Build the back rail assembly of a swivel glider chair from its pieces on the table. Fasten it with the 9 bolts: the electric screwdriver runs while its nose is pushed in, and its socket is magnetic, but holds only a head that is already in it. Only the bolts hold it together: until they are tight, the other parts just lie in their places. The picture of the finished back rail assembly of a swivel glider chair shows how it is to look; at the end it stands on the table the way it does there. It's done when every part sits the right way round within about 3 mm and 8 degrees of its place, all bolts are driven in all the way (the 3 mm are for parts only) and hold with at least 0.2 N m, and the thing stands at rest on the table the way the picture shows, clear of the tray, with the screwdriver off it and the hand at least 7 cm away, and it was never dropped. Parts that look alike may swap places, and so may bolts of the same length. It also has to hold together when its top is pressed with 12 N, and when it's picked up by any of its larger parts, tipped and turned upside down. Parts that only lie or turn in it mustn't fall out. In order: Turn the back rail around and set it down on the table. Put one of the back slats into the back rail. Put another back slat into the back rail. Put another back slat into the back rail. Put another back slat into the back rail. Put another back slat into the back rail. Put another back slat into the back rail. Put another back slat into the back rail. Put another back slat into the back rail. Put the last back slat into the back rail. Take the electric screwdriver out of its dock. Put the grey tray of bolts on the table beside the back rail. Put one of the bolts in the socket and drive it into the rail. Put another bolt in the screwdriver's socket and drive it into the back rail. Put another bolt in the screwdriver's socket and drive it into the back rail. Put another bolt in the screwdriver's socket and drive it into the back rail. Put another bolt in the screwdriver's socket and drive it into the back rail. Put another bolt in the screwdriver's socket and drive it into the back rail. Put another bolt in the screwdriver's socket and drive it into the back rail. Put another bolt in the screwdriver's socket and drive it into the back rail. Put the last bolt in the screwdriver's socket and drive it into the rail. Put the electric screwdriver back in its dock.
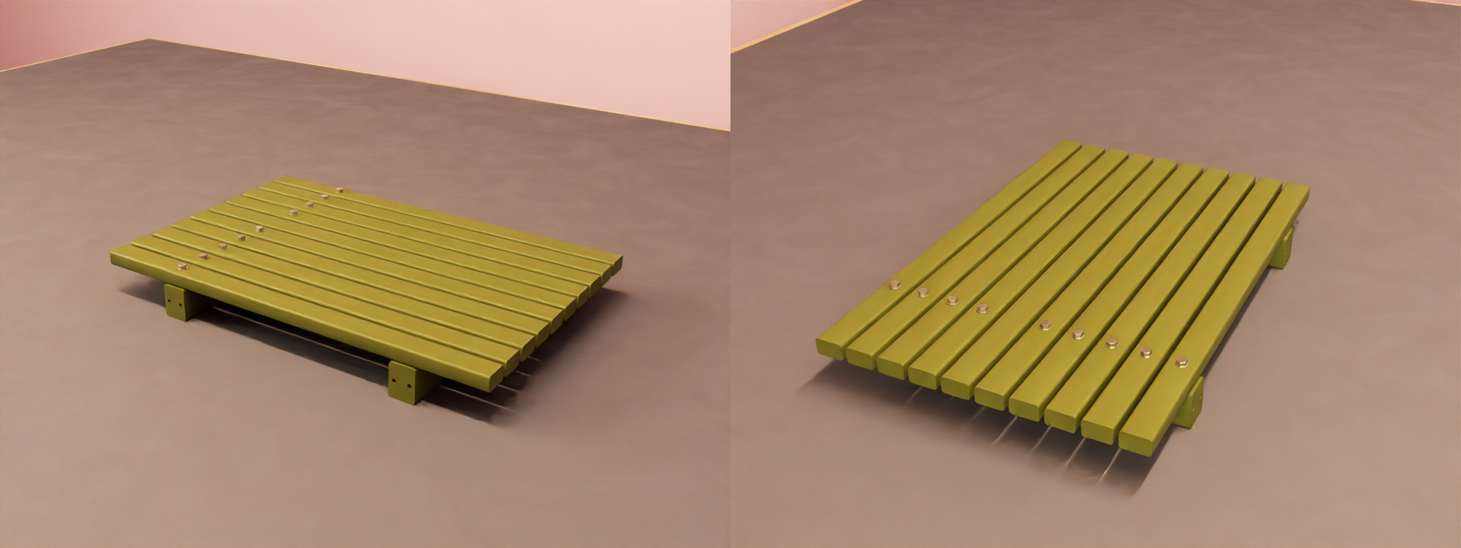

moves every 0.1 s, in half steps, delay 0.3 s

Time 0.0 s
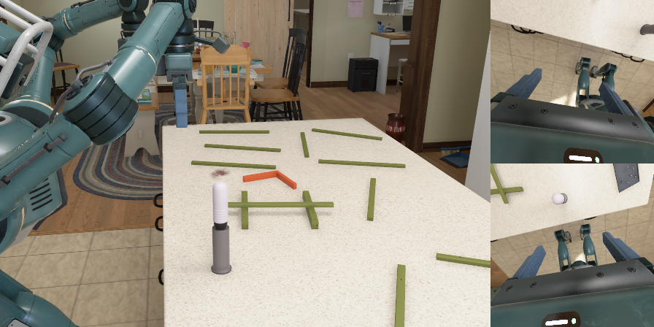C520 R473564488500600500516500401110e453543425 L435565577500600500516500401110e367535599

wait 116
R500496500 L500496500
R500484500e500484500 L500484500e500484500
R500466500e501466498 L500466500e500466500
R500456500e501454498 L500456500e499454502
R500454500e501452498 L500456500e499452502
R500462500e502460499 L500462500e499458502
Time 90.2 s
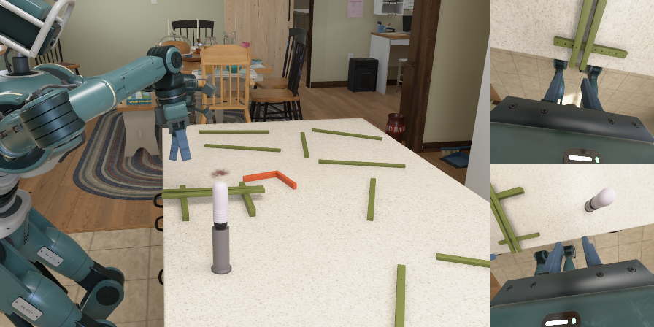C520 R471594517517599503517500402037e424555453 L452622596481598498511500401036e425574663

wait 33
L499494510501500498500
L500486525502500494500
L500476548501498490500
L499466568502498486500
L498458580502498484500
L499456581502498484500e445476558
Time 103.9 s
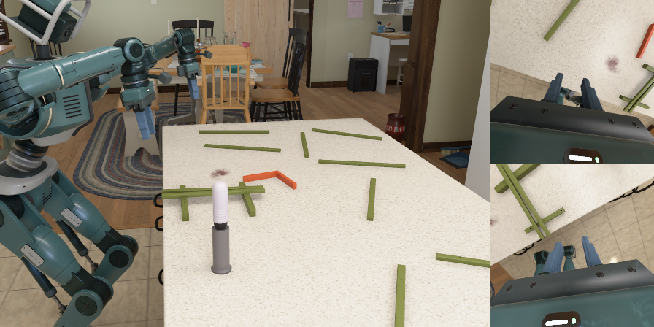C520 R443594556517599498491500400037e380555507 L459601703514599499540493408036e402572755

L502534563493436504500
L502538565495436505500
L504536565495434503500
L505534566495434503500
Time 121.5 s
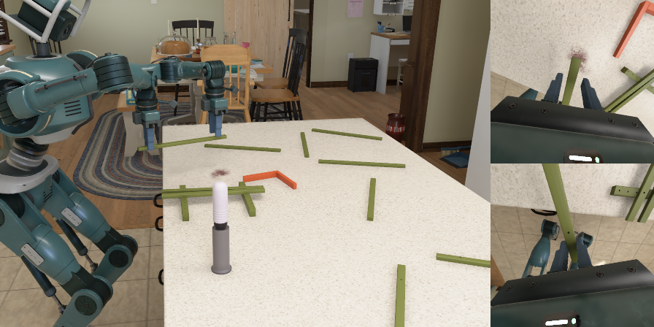C520 R428626631500600500547500412017e423553558 L479621658500600500546500411036e434578717

R522468431499516496500 L509510552500444500500
R526462418500518494500 L510520556500438500500
R526460410500518494500e449482418 L509524558500436500500
R522460409500518494500 L509524558500438500500
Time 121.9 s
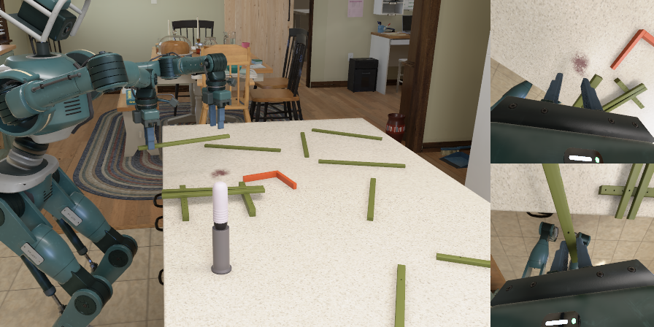C520 R430623623501600500541499409017e421552552 L481618664500600500566500425036e433575720

R523460407500520494500 L509522560500436500500
R524460407500522494500 L509520560500436500500e479500532
R525464412500520494500e445498440 L509522558500436500500
R528462410500520494500 L511524561500436500500e480506528
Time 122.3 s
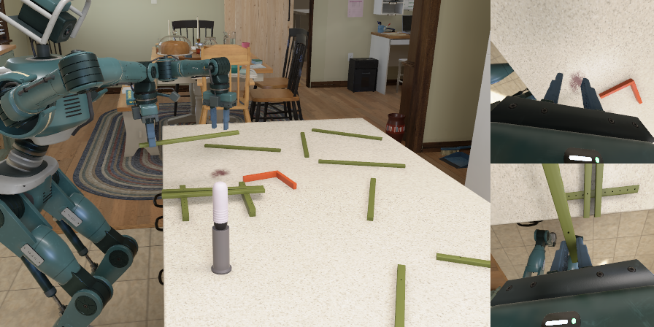C520 R435614603506600500527498404017e411549535 L483623678500600500594500466036e429578728

R526460408502520494500 L511526561500436500500
R526458410502520492500 L511520559501436498500
R524462409500520494500 L511528561500436500500
R525464413500520494500 L512524557500436500500
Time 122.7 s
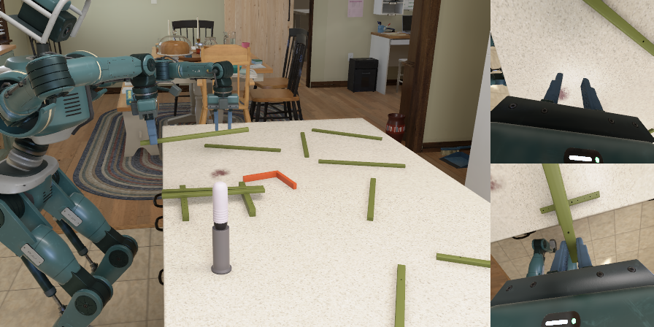C520 R441606583510599499512498401017e399549520 L485628691500600499599500514036e425580734

R523466419502518494500 L510524556500436500500
R517472436502514494500 L509522558500436500500
R509480457499510496500 L511520561500436500500
R504490478 L509522560500438500500
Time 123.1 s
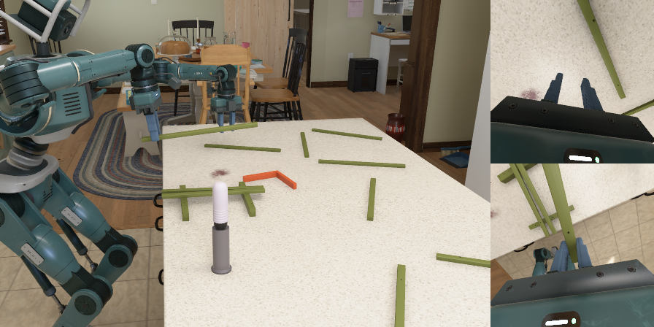C520 R446598563515599499496499400017e388551511 L487633704500600499580500560036e421582739

R502496492 L509526558502440501500
L509530546502452501500
L506532533500466500500
L503530521500478500500
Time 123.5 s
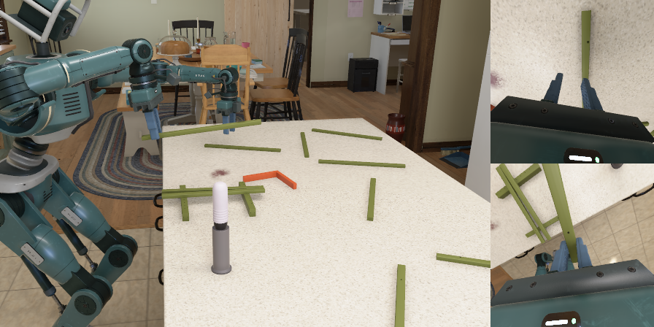C520 R448594555517599498490500400017e383553508 L489638717500600499542501591036e418583742

L502524509
L499514502
L500504500501500498500
hold
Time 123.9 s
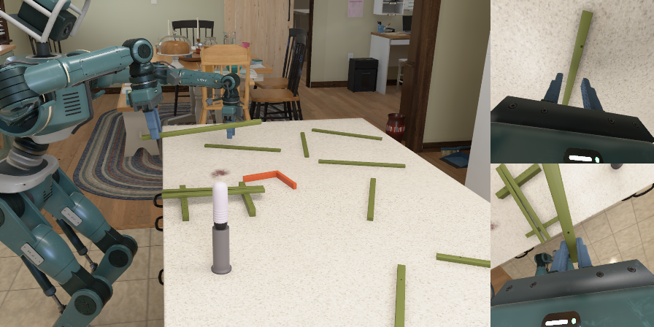C520 R448594555517599498490499400017e383553508 L490645724499600499520501598036e418586742

hold
hold
hold
hold
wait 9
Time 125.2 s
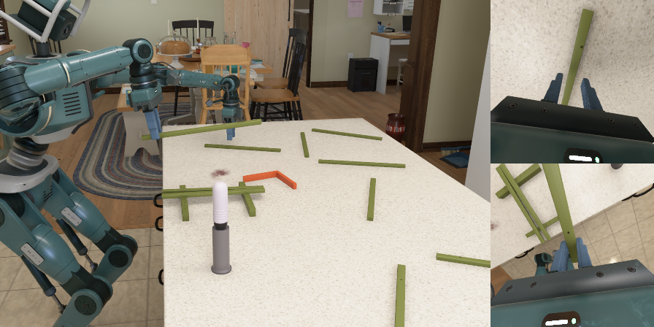C520 R448594555517599498491499400017e383553508 L490646724500600500520500598036e417586742

hold
L500504500
L500514500
L500526500
L500536500
L500540500
L500532500
L500522500
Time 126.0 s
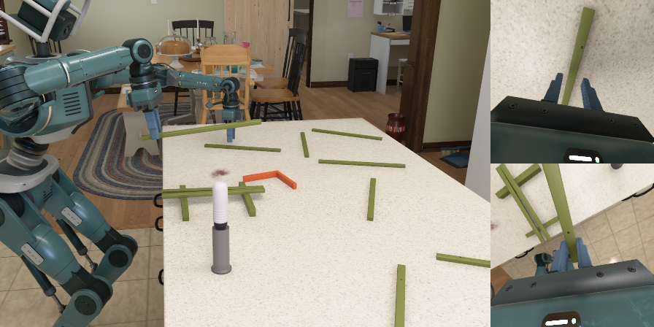C520 R448594555517599498491499400017e383553508 L490649724500600500520500598036e417588742

hold
L500502500
L500500500500500500464
hold
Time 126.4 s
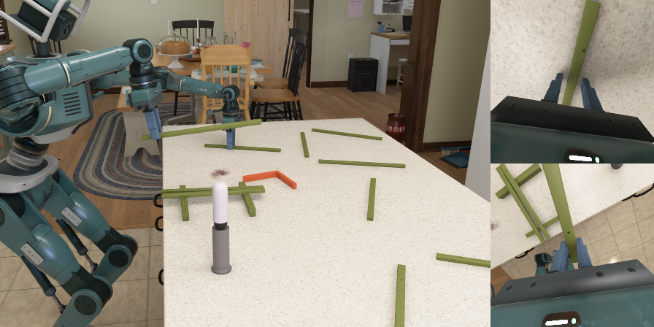C520 R448594555517599498491499400017e383553508 L490656724500600500520500598036e418590741

hold
hold
hold
hold
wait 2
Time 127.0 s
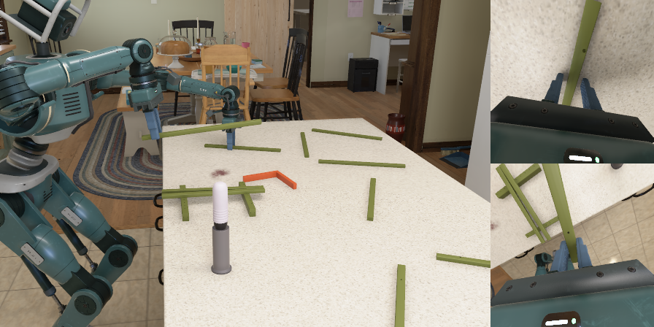C520 R448594555517599498491499400017e383553508 L490656724500600500520500598030e418590741

L500496500
L500484500
L501466498
L501448498
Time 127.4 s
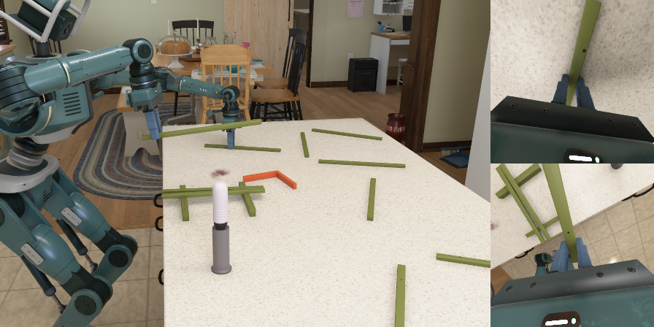C520 R448594555517599498491499400017e383553508 L490656724500600500520500598017e418590741

R500498500501500498500 L500438500
L498446501
L499464502
R500500500 L502482501
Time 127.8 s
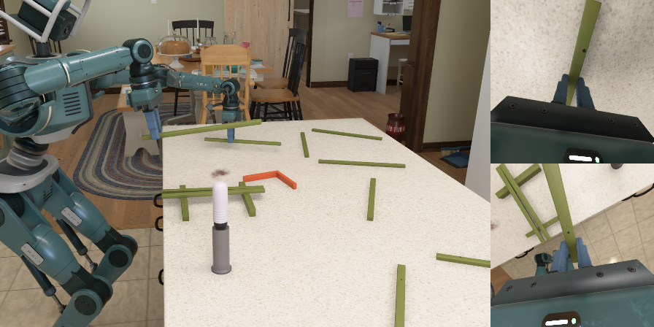C520 R448594555517599498491499400017e383553508 L490648724500600500520500598017e418588742

hold
hold
hold
hold
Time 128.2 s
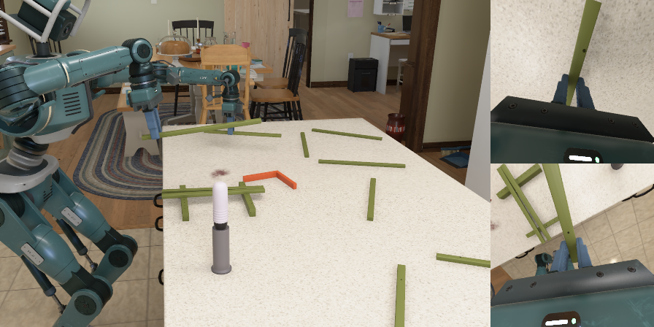C520 R448594555517598498491500400017e383553508 L490641724500600500520500598017e417585742

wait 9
R501508504500498500500 L499496498500508500500
R503524513499496502500 L498488493500518500500
R505546526498492506500e520502511 L498480485500532500500
R509566537500486508500 L495472478500550500500e502484501
R511580546500484508500 L495464472500562500500
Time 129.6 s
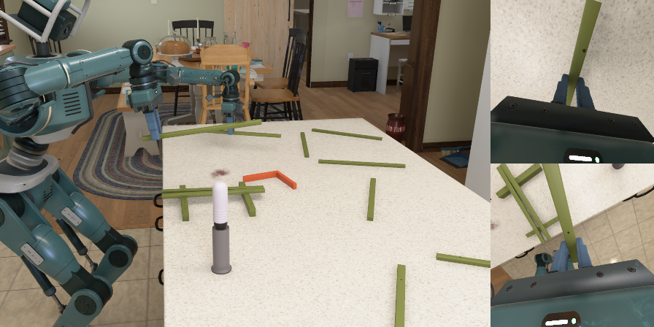C520 R448596556517599498492500400017e383553508 L490640723500600500524500597017e417585742

R512588547500482508500 L495460472500564500500
R512592549500482508500 L493462471500566500500
R514594549500482508500e553524533 L493464471500570500500
R512590549500482508500 L491464471500570500500
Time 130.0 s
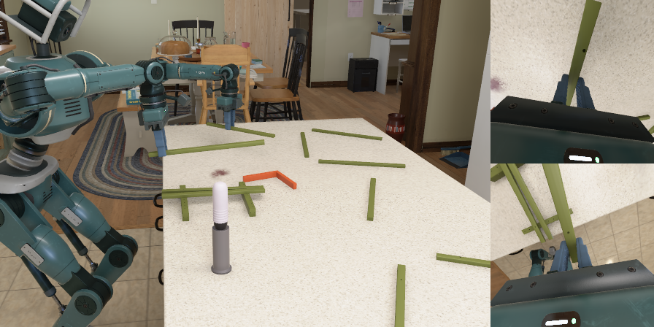C520 R450611565511599499502499400017e390555511 L489634718500600500559500580017e418582742

R511582544500484506500 L489466470499568502500
R507574535503486505500 L492464469499568502500
R505566520501492502500 L492464469500568500500
R502550509 L493464471498566499500
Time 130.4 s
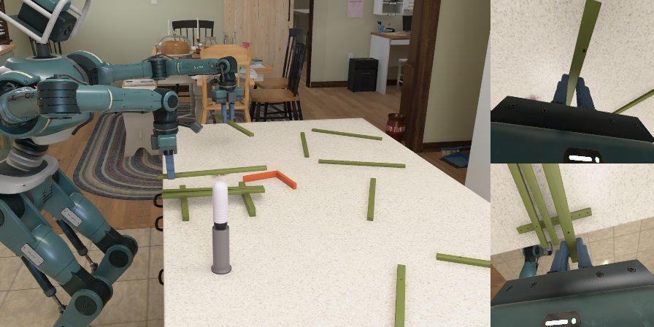C520 R453631575503600499516499401017e402560519 L487626712500600500592500539017e419579742

R501534502500500500500 L491464471500568500500
R502516501 L491466471500568500500
L492464469500568500500
L492462469499568502500
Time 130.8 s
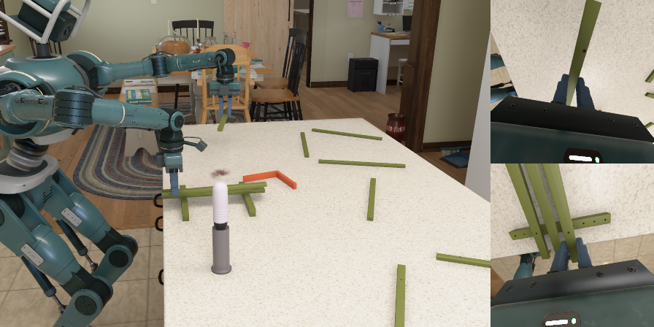C520 R454645579501600500521500402017e408567523 L486618705500600500599500488017e420577740

L491462471499568502500
L491462471500568500500
L489464470500568500500e505476489
Re499494502 L491464471500568500500e503464488
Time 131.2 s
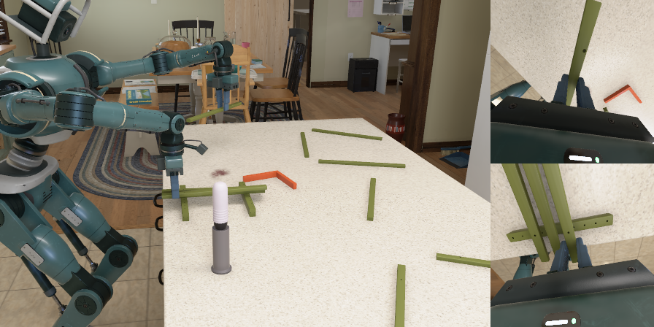C520 R454646579501600500521500402017e409568523 L484610699500600500580500440017e422574738

L491464471500568500500
R500500500 L491464471499566502500e504464486
L493466471499564502500
L494472476500552500500
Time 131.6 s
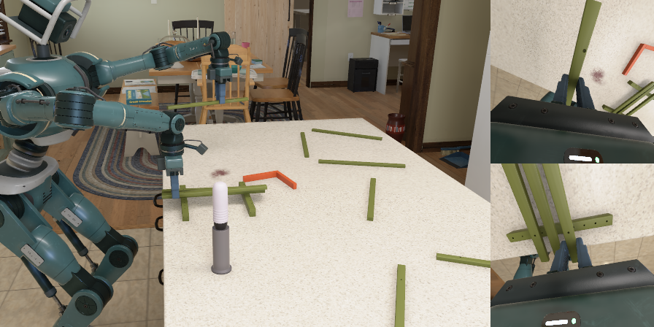C520 R454646579501600500521500402017e409568524 L482602692500600500538500408017e423568735

L496482484500536500500e502486492
L498488491500520500500
hold
hold
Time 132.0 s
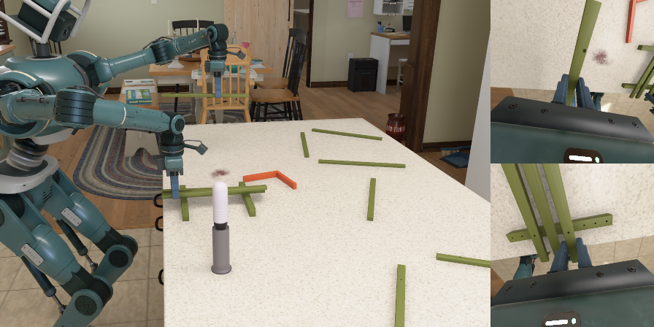C520 R454646579501600500521500402017e409567524 L480595686500600500496500400017e425563732

hold
hold
hold
hold
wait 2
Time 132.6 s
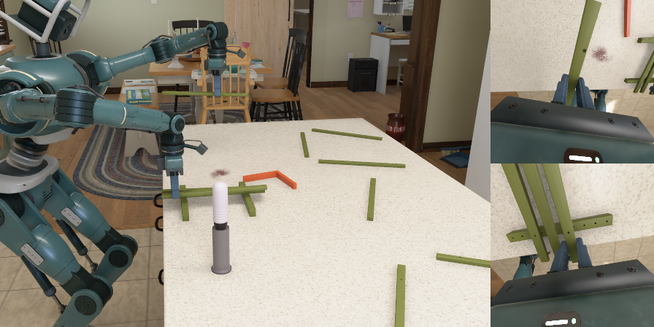C520 R454646579501600500521500402017e409567524 L480594686500600500490500400017e425561731

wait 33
R498500499500498500500
R496502499
R498506499
R500510500
R500512500
R500512500
R499508502499500502500
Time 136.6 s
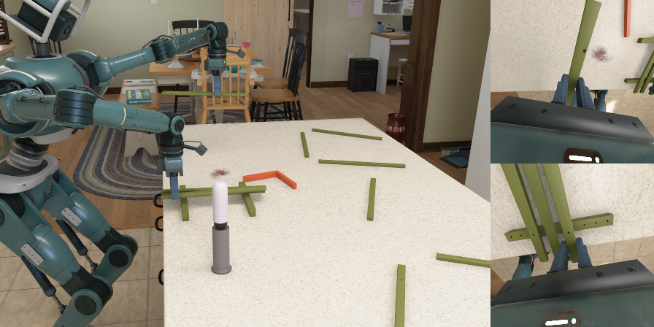C520 R454647579501600500522500402017e409567524 L480594686500600500490500400017e425561731

R499504502
R501504502499500502500
R501504502
R499504502
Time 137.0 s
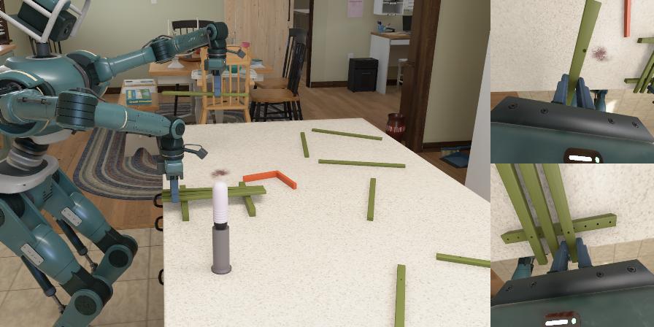C520 R454649579500600500522500402017e410569524 L480594686500600500490500400017e425561731

R500504500
R500506500
R500506500
R500498500
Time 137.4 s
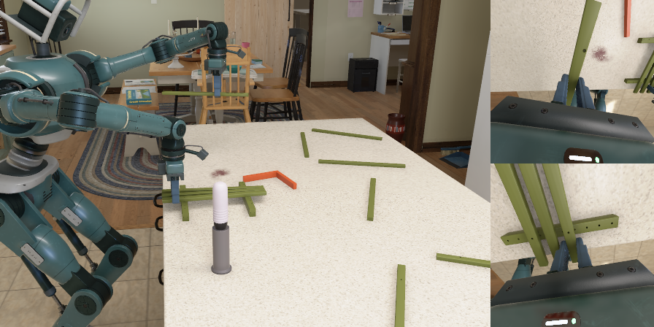C520 R454650580500600500522500402017e410569525 L480594686500600500490500400017e425561731

hold
hold
hold
hold
